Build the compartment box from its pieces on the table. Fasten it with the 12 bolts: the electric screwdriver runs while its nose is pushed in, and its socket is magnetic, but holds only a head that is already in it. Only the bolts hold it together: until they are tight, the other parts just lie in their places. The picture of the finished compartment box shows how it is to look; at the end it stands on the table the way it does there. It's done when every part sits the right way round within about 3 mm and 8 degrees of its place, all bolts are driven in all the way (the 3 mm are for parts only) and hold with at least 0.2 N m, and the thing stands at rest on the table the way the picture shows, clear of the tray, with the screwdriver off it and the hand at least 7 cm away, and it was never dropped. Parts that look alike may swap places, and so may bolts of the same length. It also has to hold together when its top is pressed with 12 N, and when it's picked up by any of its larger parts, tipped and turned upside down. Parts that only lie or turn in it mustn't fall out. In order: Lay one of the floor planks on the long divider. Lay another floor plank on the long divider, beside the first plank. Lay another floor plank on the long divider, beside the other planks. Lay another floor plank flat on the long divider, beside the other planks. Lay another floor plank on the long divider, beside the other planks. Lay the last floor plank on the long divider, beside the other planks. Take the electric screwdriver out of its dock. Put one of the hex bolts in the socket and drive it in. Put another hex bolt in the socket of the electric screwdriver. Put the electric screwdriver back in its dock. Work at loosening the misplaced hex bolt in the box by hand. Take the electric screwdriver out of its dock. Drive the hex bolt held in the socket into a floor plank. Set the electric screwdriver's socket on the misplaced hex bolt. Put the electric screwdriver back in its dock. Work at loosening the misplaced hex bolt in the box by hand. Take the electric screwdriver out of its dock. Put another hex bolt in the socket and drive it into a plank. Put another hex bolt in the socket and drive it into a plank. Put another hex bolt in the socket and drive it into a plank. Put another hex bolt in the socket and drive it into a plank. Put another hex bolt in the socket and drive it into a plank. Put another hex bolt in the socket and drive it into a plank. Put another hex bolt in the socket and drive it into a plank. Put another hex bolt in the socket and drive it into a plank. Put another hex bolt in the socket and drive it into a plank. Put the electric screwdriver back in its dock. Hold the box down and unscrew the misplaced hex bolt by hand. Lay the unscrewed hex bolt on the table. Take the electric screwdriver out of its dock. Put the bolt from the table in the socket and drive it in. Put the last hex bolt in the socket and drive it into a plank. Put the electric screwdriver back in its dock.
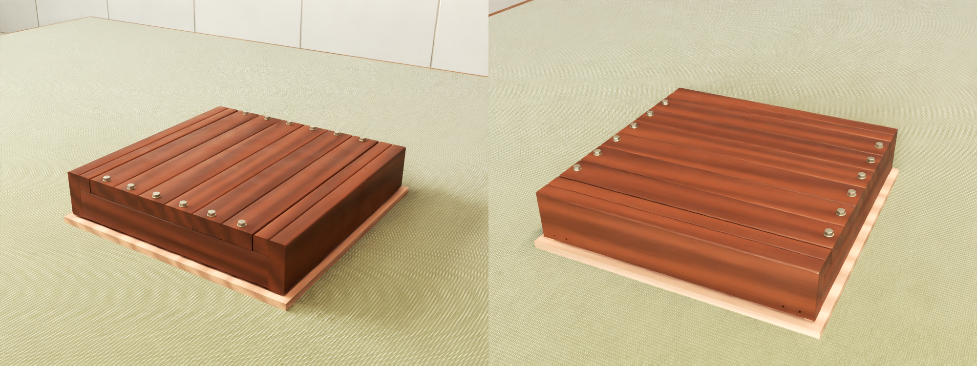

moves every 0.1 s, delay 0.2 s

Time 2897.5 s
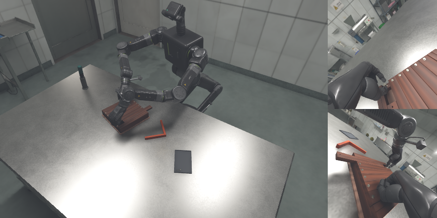C544 R433760532500593464496464407000t534568598i521543563m505540564r490538559l478537555e418716648 L426753479500600500576500565004t511467624i520442626m507455570r490459562l478459556e520722514

Lt504492499i497508498
Lt507491498i495510497
Lt508494499i497505498
hold
Rt498489510 Lt508494499
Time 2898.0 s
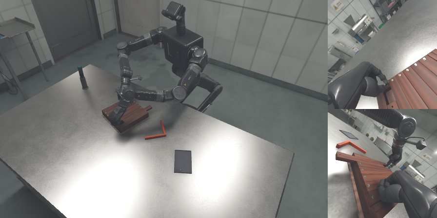C544 R433760532500593464496464407000t534568598i521543563m505540564r490538559l478537555e418716648 L426753479500600500576500565000t508460624i522450625m507455570r490459562l478459556e520722514

Lt507493498i498506498
Lt507492497i497506497
Lt507492497i497507497
Lt507491497
Lt507490497
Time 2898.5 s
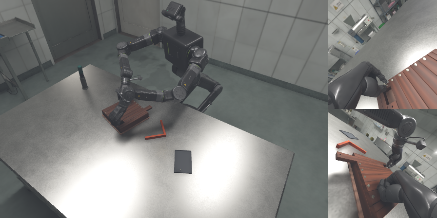C544 R433760532500593464496464407000t534568598i521543563m505540564r490538559l478537555e418716648 L426753479500600500576500565000t511462625i521448626m507455570r490459562l478459556e520722514

hold
Lt502500500i499499500
Rt498490509 Lt501503500i499496500
Lt500504499i499495499
Lt498503499i502497500
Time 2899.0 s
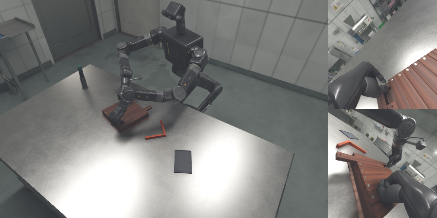C544 R433760532500593464496464407000t534568598i521543563m505540564r490538559l478537555e418716648 L426754479500600500576500565000t515464625i517446626m507455570r490459562l478459556e520722514

Lt494501499i505499500
Lt491497500i508503500
Lt491495500i507505500
Rt498489508 Lt496494500i503505500
Lt502492500i498507499
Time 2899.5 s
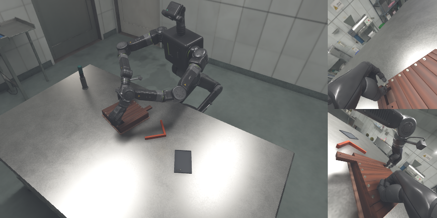C544 R433760532500593464496464407000t534568598i521543563m505540564r490538559l478537555e418716648 L426753479500600500576500565003t510467624i522443625m507455570r490459562l478459556e520722514

Lt507490498i496510497
Rt498489509 Lt508491498i496509497
Lt508495499i497505499
hold
Lt508494498i498506497
